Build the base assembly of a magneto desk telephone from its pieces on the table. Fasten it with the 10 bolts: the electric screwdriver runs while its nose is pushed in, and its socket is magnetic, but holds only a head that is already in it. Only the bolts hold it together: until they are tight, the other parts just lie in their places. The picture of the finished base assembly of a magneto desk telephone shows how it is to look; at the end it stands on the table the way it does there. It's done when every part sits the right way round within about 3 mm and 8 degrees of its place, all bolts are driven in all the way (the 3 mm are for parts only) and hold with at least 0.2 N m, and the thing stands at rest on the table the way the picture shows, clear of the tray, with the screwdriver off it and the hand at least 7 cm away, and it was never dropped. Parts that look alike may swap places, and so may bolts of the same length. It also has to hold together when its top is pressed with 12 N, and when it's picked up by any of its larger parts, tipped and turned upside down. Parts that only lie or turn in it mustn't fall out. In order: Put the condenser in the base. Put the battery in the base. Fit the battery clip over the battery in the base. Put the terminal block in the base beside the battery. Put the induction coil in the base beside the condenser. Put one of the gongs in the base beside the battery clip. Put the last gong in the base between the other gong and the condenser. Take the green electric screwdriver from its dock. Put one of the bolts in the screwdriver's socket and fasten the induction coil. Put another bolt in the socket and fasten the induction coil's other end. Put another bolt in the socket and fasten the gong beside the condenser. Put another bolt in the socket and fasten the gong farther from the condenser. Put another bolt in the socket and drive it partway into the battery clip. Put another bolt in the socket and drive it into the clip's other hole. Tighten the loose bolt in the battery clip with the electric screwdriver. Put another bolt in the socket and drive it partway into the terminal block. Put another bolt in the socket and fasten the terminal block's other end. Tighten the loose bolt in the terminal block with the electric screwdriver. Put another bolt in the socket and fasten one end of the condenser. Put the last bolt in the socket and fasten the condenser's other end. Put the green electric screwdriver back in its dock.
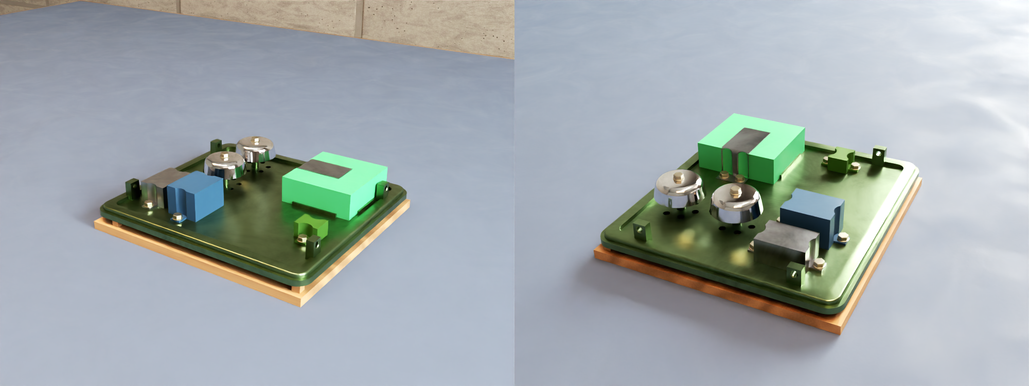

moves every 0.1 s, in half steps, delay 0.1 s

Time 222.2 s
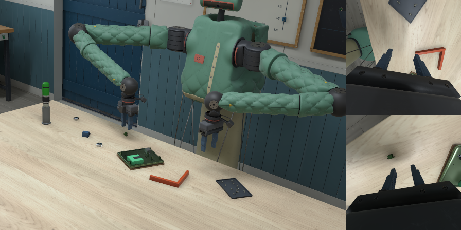C520 R460710750500600499569499428039e383613842 L556695672500600501429500430058e681623661

R494532535 Le494512496
R499518509e500502494
Le495514498
R500498500
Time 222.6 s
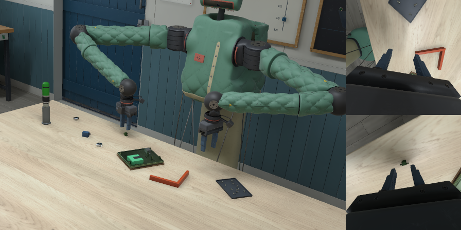C520 R458717759499600500571500430039e383617850 L556696673500600501429501430058e681623661

hold
R501496502
hold
hold
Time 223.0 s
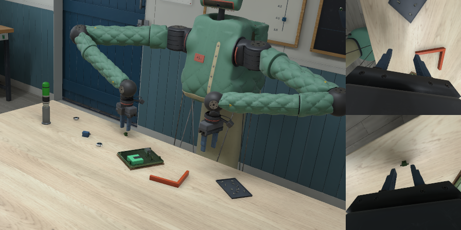C520 R458717759499600500571500430039e383617850 L556696673500600501429501430058e681624661

hold
hold
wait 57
R501506502
R502516499
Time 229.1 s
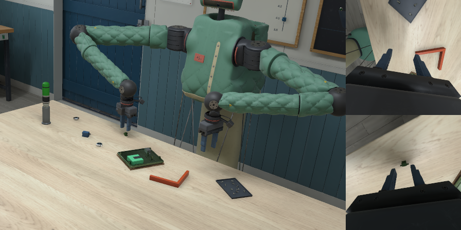C520 R458717759499600500571501430039e383617849 L556696673500600501429501430058e681624661

R504526499
R504532500
R503530503501500497500
R503520501
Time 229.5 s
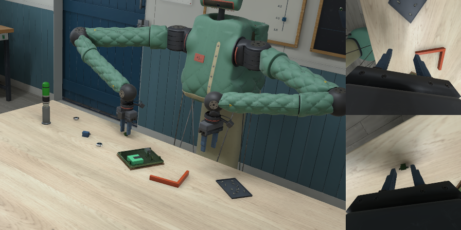C520 R459723758499600500571501430039e383620848 L556696673500600501429501430058e681624661

R501510502500500500500
hold
hold
R501498502500500500483
hold
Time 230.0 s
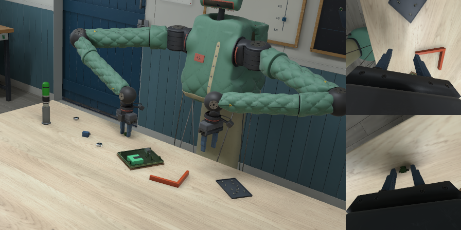C520 R459725758500600501571501430039e383622847 L556696673500600501429501430058e681624661

hold
hold
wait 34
R501496502
R501484502 L500488504
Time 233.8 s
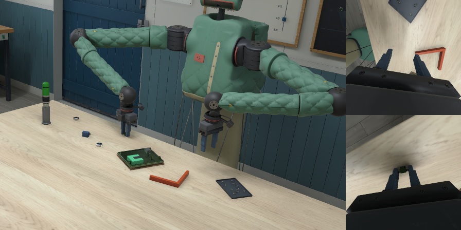C520 R459725758500600501571501430026e383622847 L556696673500600501429501430058e681624661

R502470499 L496478506501500502471
R512452487504508494500e500478478 L473474519505504513500
R525442471512518487500 L445476535512510523500
R538442450523528478500 L422476548516514535500
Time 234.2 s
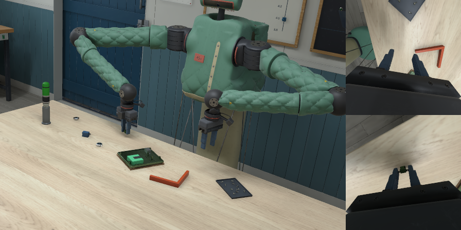C520 R460720757501600502570500428026e383619847 L554693674497600502428499431039e681623661

R545454439531536470500 L413476552517514538500
R549458435536540471500e510502408 L411480553516516541500
R551456439536540472500 L408482556517516543500
R552454441539538474500 L409482558515514543500
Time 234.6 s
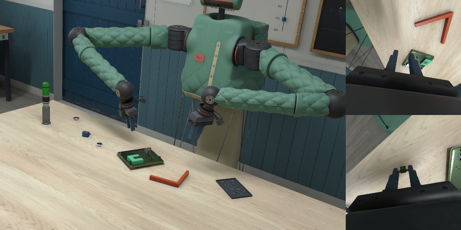C520 R468710746521596519551505414026e384617831 L537688684473595515423488438029e677626659

R552458436543538474500e520518406 L406482561515514543500
R550456432545536478500 L407478559513514544500e461542490
R552456430548534479500 L411478557512512545500
R552450430548532481500 L413474557510512546500
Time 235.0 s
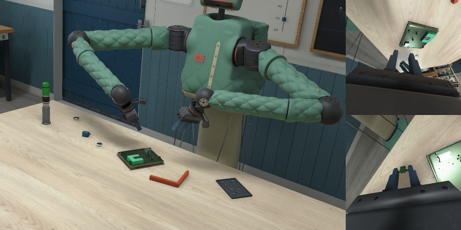C520 R479702732544582537529526408026e388619813 L518685695449581528423471444029e670634658

R547456436549528482500 L419482556511510543500e457552494
R540458443544524487500 L429486548509508533500
R533466452537518490500 L444498538504504522500
R523472467527514491500 L461504526501502513500
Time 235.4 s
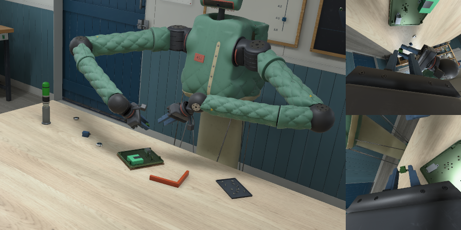C520 R488693718562560551516554417026e394623796 L502682705431562538429454446029e662642656

R517480478517508493500 L475508519
R508488493507504497500 L488502509501500502500
L496500506
hold
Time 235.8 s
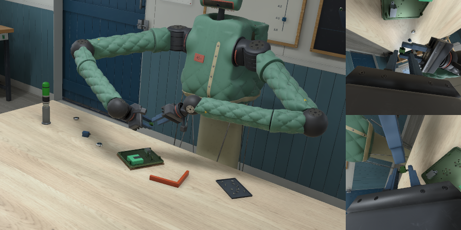C520 R492689712568550554513564424026e397625790 L496683708428558539431451447029e657646656

hold
hold
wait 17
L498500505
L494504511498498501500
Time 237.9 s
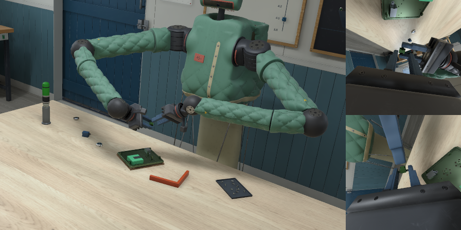C520 R492689713568550554513564424026e397625790 L496683708428558539431451446029e658646656

L489510515
L483514517498498501500
L483514516
L486510512
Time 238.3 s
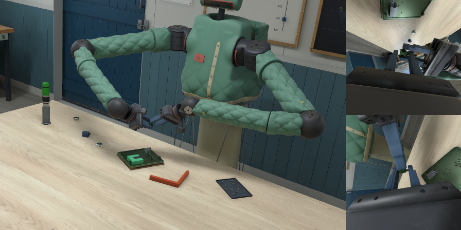C520 R492689713568550554513564424026e397625790 L493686711427558538432450446029e655649656

L490504508
L495500504
hold
L499498503498500501483
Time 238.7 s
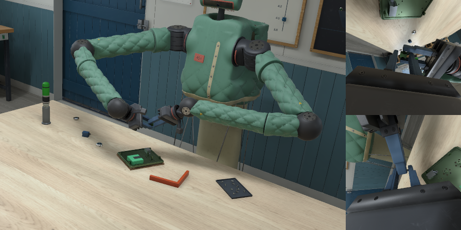C520 R492689713568550554513564424026e397625790 L492687712427558537432450446029e653650656

hold
L499496503500500500500
hold
hold
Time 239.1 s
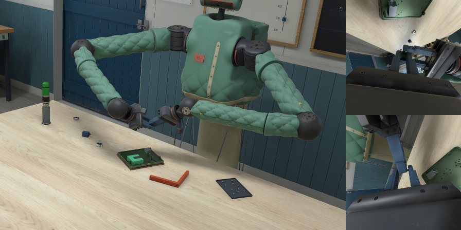C520 R492689713568550554513564424026e397625790 L492687712427558537432450446017e653650656

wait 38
R499498503500500500515
R499498503500500500510
hold
L501498504
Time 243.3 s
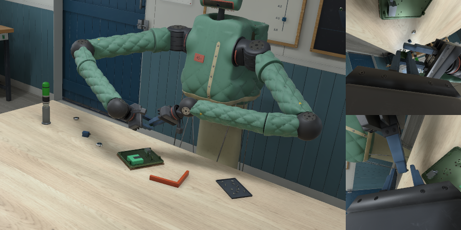C520 R492689713568550554513564424041e397625790 L492687711427558537432450446017e652650656

R495494498
R483486490e506492487
R461484490491498504507
R434490496473494509500
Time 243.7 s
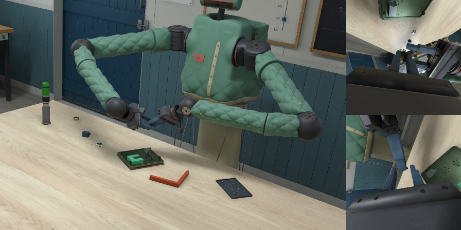C520 R490687711568550554513564424036e397624790 L492687712427558537432450446017e653650656

R414504517457488515500 L496500501499500498500
R407522542446482522500 L491504499497498493500
R411534557441478526500e463476597 L481514495492498486500
R416534560441476526500 L471522486488500475500
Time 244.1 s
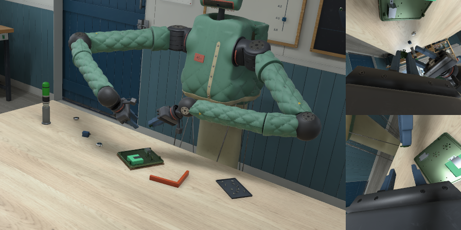C520 R473690715556572541515539409043e392618802 L491688711429560536431451446017e651650655

R420530558445474529500 L463530478484498465500
R424528557448472532500e476482602 L457540474483498457500
R424524557450470535500 L454540471480496456500
R424524557450468537500 L453538469480498454500
